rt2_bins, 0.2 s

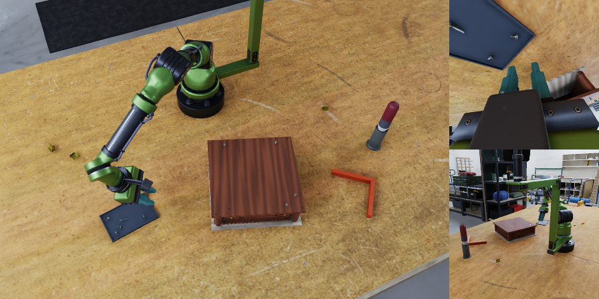R 330 -296 53, 4 45 -89, -86 47 20, 25. Camera 943 -341 1097, -53 24 -81, 41 91 1

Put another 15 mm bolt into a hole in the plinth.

0 141 94 127 96 130 115 188
